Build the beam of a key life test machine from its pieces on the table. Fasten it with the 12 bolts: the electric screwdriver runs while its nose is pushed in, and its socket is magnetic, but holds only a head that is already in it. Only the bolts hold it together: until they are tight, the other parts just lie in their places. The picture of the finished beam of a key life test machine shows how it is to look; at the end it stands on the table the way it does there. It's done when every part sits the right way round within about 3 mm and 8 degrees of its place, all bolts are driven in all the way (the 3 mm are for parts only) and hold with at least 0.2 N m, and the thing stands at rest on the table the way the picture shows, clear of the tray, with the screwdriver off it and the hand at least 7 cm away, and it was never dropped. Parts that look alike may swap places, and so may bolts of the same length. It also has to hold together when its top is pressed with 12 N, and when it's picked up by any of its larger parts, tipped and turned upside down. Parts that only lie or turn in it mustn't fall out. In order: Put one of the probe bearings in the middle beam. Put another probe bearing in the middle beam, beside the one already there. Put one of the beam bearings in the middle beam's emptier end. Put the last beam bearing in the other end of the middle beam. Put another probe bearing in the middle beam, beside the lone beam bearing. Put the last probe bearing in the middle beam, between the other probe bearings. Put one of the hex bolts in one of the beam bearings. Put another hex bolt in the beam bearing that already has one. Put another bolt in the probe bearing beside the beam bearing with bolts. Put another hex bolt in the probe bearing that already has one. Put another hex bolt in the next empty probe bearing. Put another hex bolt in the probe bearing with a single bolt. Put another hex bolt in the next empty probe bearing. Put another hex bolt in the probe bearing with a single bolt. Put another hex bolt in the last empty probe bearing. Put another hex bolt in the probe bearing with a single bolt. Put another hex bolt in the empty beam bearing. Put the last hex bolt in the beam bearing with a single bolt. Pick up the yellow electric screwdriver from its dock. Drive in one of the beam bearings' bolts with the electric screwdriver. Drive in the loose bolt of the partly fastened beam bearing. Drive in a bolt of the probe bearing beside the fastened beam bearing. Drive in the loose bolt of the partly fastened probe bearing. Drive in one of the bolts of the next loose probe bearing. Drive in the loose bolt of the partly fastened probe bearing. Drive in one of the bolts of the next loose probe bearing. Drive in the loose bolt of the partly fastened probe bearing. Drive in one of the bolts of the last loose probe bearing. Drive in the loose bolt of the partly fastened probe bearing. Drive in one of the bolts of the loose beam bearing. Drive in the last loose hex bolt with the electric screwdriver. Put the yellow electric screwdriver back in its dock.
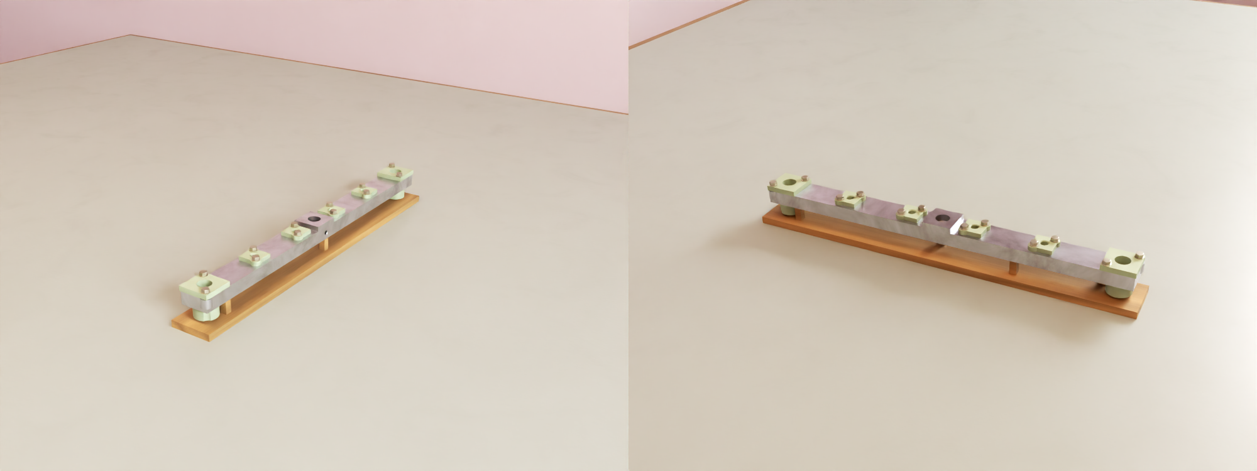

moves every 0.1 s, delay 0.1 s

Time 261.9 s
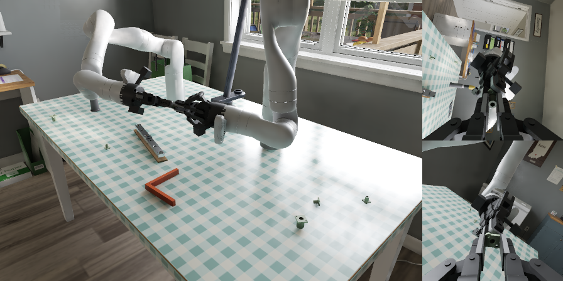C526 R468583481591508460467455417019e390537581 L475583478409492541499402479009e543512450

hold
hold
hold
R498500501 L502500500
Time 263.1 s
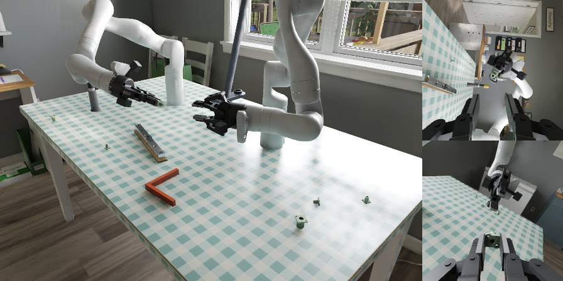C526 R454585492585529457465469411019e390519593 L493586471409509541491400501034e554504456

R482517530519508512500 L537505484478503491500
R485520531519509512500 L537506484478505491500
R487520531518511513500 L537506486478506491500
R488521532518511513500 L537506485478506491500
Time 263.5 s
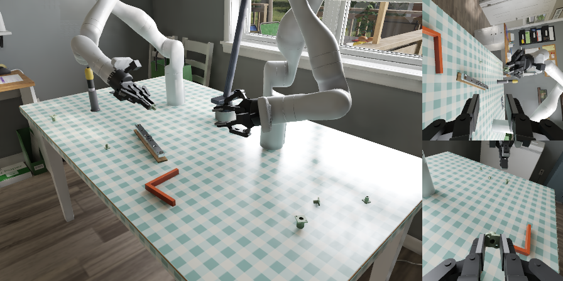C526 R447593505572555457457487411019e400502601 L509588465414533539480408533034e559494466

R489522532517512513500 L537507485479507491500
R490524531517513513500 L537507485479508490500
R492525531516513513500 L537507486480509490500
R492526528515514514500 L537507486480510490500
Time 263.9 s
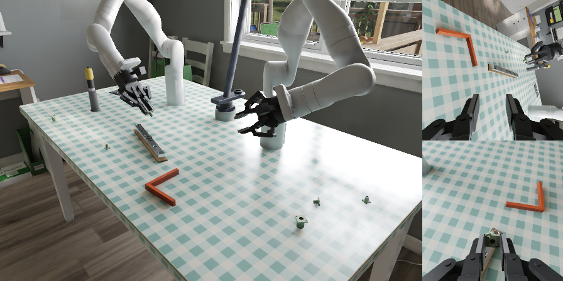C526 R443603518553576461442499419019e414490607 L525591459424555534474425561034e562487474

R492527526515515514500 L538509486481511490500
R495529523514515514500 L539509485481511489500
R496532521512514514500e547494489 L539510485482512489500
R498532516510513512500 L539511485483513489500
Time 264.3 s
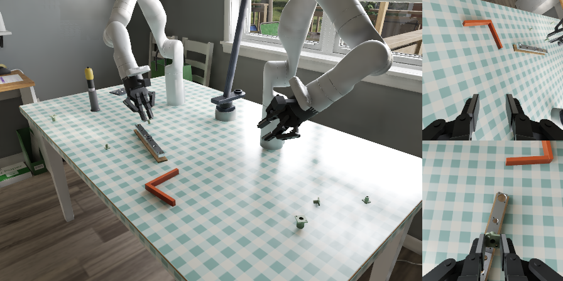C526 R440615528529590469425501433019e430485605 L542595452438574528477449583034e563483480

R498529511508511510500 L539512487484514488500
R498526506506508508500 L538513487484514488500
R500523504504505506500 L536514487484515488500
R500515502 L536515487486515487500
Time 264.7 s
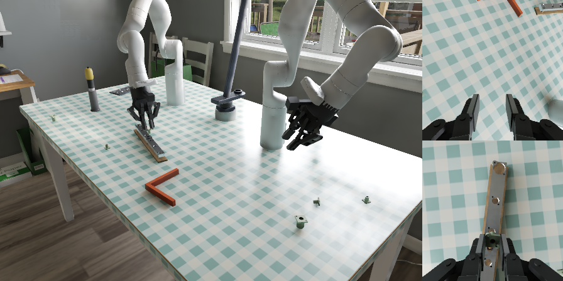C526 R439626532515595474418498444019e441488599 L558601446456588520489473596034e564481484

R500509501 L535516487487516487500
R500505500 L533519488487516486500
L531522489488516486500e492498503
L526526490489516486500
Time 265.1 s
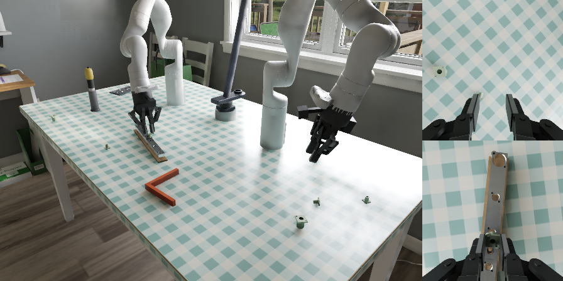C526 R439628532514596474417497444019e441489597 L573608441477597510508492599034e563480486

L523530491491516486500
L516532494492514487500
L512531495494511489500
L506528498496508492500
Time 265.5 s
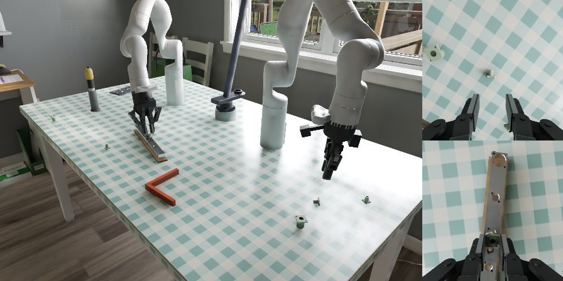C526 R439628532514596474417497444019e441489597 L581621438496600502528499596034e560482482

L503522499497505495500
L500515500
L499510500499501499500
hold
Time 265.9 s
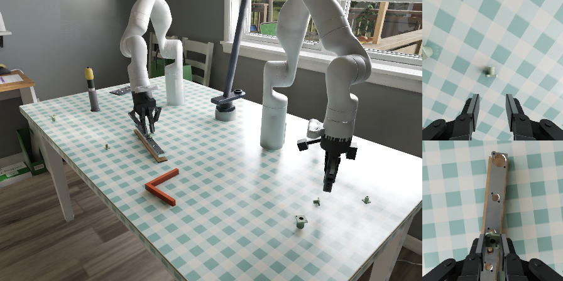C526 R439628532514596474417497444019e441489597 L582628437500600499532501595034e560484479

L500501500500500500500
hold
L500500500
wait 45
L500500500500500500489
R501501500 L497503501499500498500
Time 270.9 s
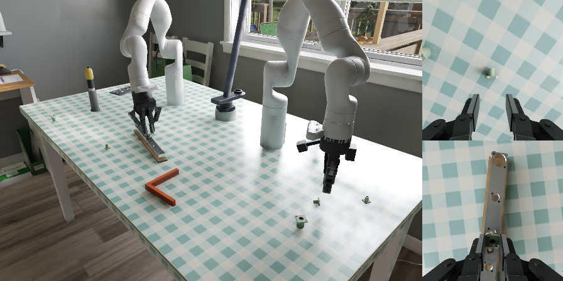C526 R439628532514596474417497444019e441489597 L582628437500600499532501595034e560484478

R501503500 L492508502499500496500
R501506500 L485514504498501493500
R501506499 L482518505497501490500
R500505499 L484519504497501491500
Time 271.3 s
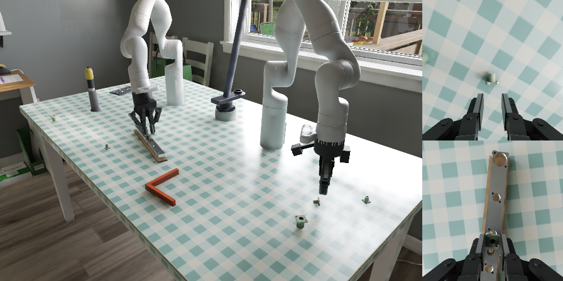C526 R439630532514596474417497444019e440490596 L577633438507600497533500594023e551486477

R500504500 L490517502498500494500
R500503501 L496515501499500497500
R500502501 L498512500
R499502501 L501509501
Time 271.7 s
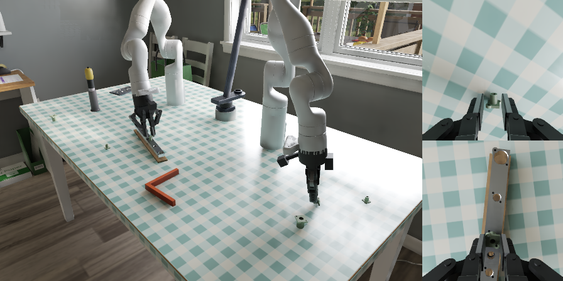C526 R439631532514596474417497444019e439490595 L574640439515599495533500594023e544490472

R499502502501499501500 L501505500
R500501500505499503500
R501500499510500505500 L500501500
R502500497513500507500
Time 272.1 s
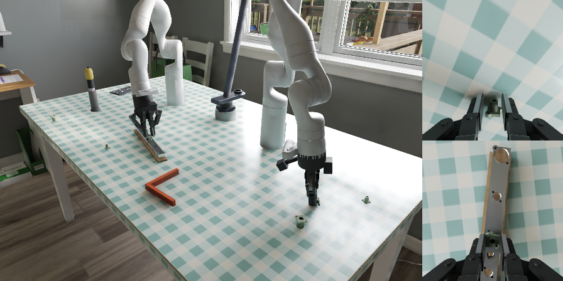C526 R439632532512597479418498443019e446492593 L574642439515599495533500594023e545491471

R502501496513500508500e542517480
R502501496512500507500
R502500497510500506500
R501500497
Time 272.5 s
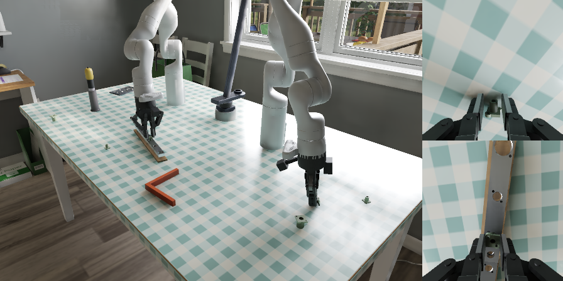C526 R440632531502600497418500443019e459498586 L574642439515599495533500594023e545491471

hold
R500500499500500500500
hold
hold
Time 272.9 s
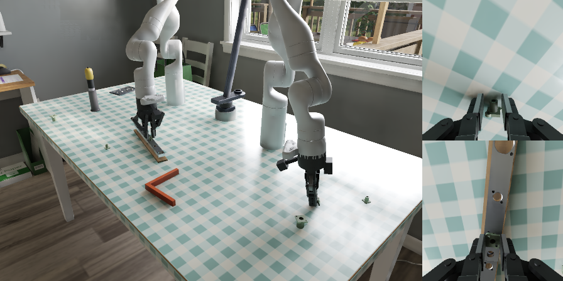C526 R440632530500600500418500443019e461499585 L574642439515599495533500594023e545491471

L500500500500500500476
R500502500
R500505500
R500505499
hold
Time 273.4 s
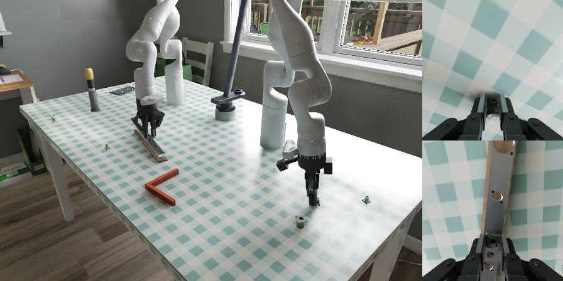C526 R440633530500600500418500443019e461500584 L574642439515599494533500594009e545491471

R500501499
R500502500
R501503500
R501502500
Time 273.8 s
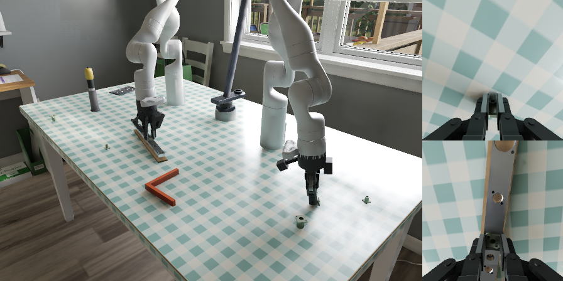C526 R440634530500600500418500443019e460500584 L574642439515599495533500594009e545491471

R501502500
hold
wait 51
R501501500500500500515
R501501500500500500514
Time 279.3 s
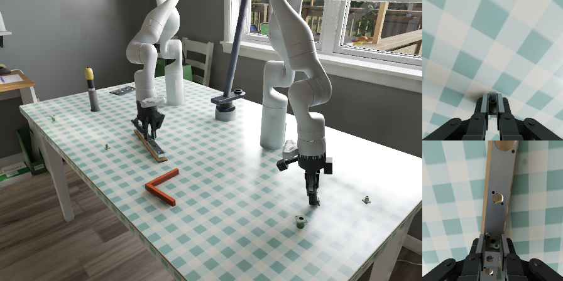C526 R440634530500600500418500443019e461500584 L574642439515599495533500594009e545491471

hold
hold
R499499500 L500498500
R499496500 L500496500
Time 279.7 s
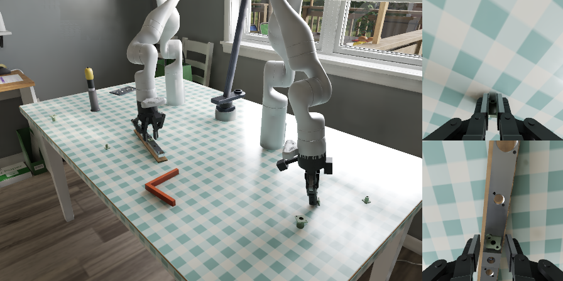C526 R441635530500600500418500443033e461500583 L574642439515599495533500594009e545491471

R499490500499499500500 L499491500500499501500
R500482499497497500500 L497485501500497502500e497491513
R501473496496496501500 L495478501500493504500
R503465493494494502500 L491473502501489506500
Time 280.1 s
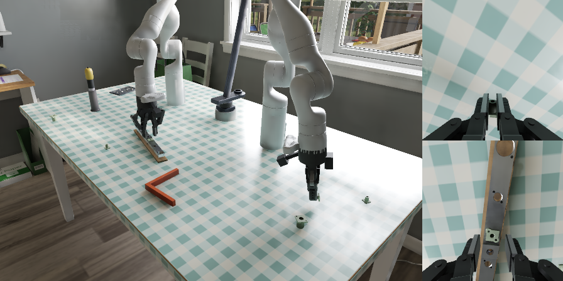C526 R440628530500600496420498440033e460496588 L573635440512599495528502596009e545487477

R506459489491492502500 L487469503502485508500
R506457485489490503500e505477531 L480469504502482511500
R509456481489488504500 L475471506503479513500
R511456478488488505500 L470475507505478513500
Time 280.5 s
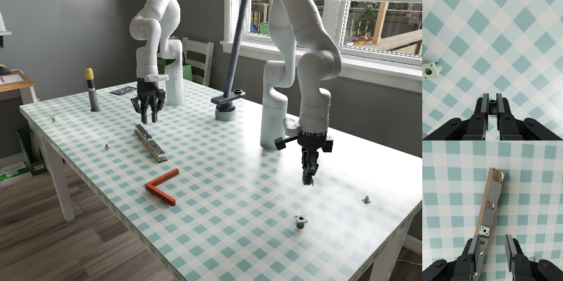C526 R443610524497598482430485431033e462486601 L565623441498600499503502600009e548480487

R513457476488488505500 L467478508506478513500
R514460475488488506500 L464481509507478513500
R514461472488488507500 L462483509507478513500
R515461470487489507500 L461485508508478512500
